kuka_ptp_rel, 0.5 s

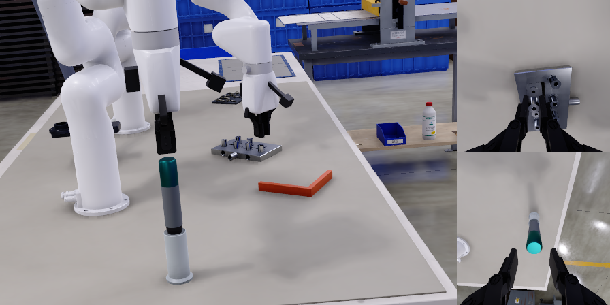R joints -20 -11 -41 119 -8 69 -62, 252 -718 265, 0 0 -100, 9 -100 0, 50. L joints 34 23 8 114 -5 43 0, 454 -22 72, 0 0 -100, -71 -70 0, 15. Camera 347 -1870 588, 1 95 -30, 100 -3 -7

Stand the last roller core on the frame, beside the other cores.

L: PTP_REL {A1 0.18, A2 2.65, A3 -0.29, A4 0.09, A5 -0.59, A6 -2.71, A7 0.36}
L: GRIP(0.0)
